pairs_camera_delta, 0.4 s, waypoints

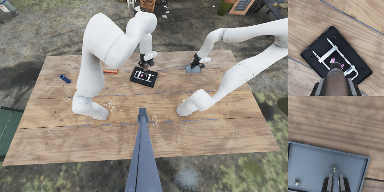R 470 -282 919, -1 36 93, -98 20 -8, 8. L 12 -237 742, 1 37 93, -87 47 -17, 34. Camera 800, 0 -36 -93

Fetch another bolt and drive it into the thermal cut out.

R: position x=+1 y=+1 z=+4 grip=+1 | L: position x=+2 y=+2 z=+1 rotation rx=+0.2 ry=-0.6 rz=+0.2 grip=-34
